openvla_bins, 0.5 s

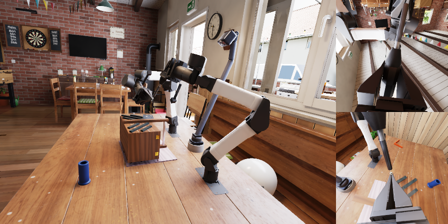R -87 -71 927, 42 67 -61, -72 -16 -68, 1. L -19 -181 879, -57 -41 71, -72 -16 -67, 34. Camera 483, 7 -97 -24

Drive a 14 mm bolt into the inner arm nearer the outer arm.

129 126 127 128 129 124 0 122 132 131 126 129 124 79
